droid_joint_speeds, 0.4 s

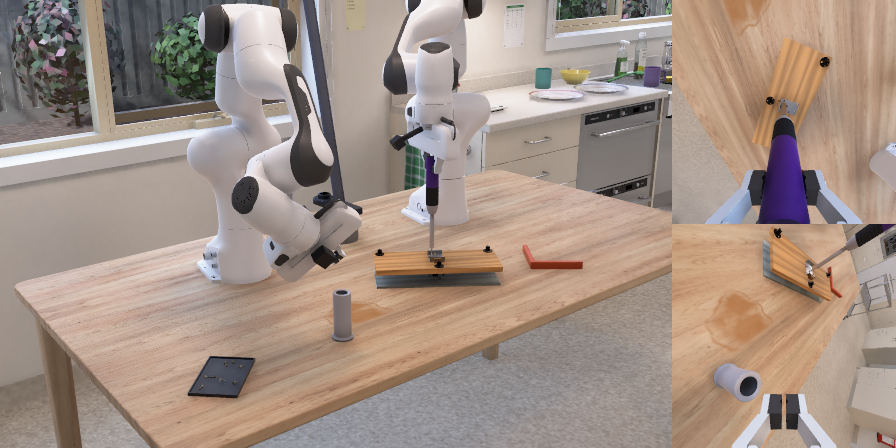R joints 7 11 -26 133 52 74 -26, 509 -385 187, -6 77 -64, 47 59 66, 3. L joints 27 -5 20 129 3 55 -59, 402 -17 297, -1 0 -100, -97 26 0, 30. Camera 1762 -1280 768, -77 55 -31, 59 81 -2

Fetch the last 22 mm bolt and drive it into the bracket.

[-0.14, 0.11, -0.08, -0.08, -0.41, -0.38, -0.99, 0.92, 0.00, 0.01, 0.00, 0.02, 0.00, -0.03, 0.00, 1.00]
